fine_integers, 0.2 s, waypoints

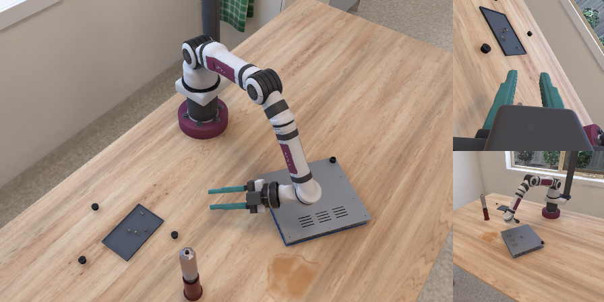R 271 -269 99, -81 -51 -29, -56 52 65, 29. Camera 638 -694 986, -39 50 -77, 78 62 1
27078,-26854,9906,11349,-14864,-1246,2902

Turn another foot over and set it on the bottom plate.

25978,-29672,9026,9695,-17038,-551,2902
